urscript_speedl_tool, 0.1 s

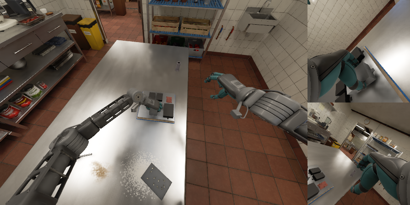R 269 370 321, -14 87 48, -24 -50 83, 62, tips 15 8 125, 24 85 125, 6 85 126, -10 40 66. L 1 652 363, 3 97 23, -99 -1 14, 52, tips 15 -12 125, 21 -79 125, 4 -79 125, -12 -80 122. Base. Head 4 57. Camera 1475, 0 84 55, 100 0 0

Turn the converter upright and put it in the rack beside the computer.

speedl(in_tool([0.000, 0.000, 0.000, 0.00, 0.00, 0.00]), a=5) # right
rq_move(89) # right
set_thumb([0.000, 0.000, 0.000]) # right
set_index([0.000, 0.000, 0.000]) # right
set_middle([0.000, 0.000, 0.000]) # right
set_ring([0.000, 0.000, 0.000]) # right
speedl(in_tool([0.004, 0.000, 0.016, 0.00, 0.00, 0.00]), a=5) # left
rq_move(156) # left
set_thumb([0.000, 0.000, 0.000]) # left
set_index([0.000, 0.000, 0.000]) # left
set_middle([0.000, 0.000, 0.000]) # left
set_ring([0.000, 0.000, 0.000]) # left
set_base([0.000, 0.000, 0.00])
set_head([0.00, 0.00])
